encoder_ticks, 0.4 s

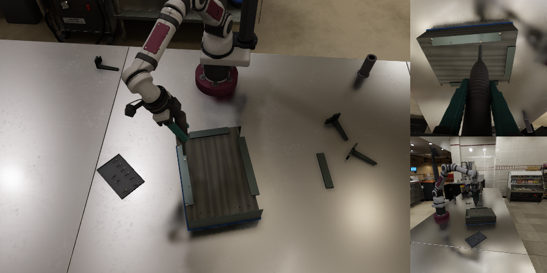R joints 21 32 74 -11 103 -151, 424 -70 256, -3 40 -92, -100 -7 0, 32. Camera 981 36 1108, -54 -5 -84, -8 100 0
2290,2417,2886,1927,3216,331,32

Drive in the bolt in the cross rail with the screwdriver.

2292,2419,2895,1935,3202,328,0
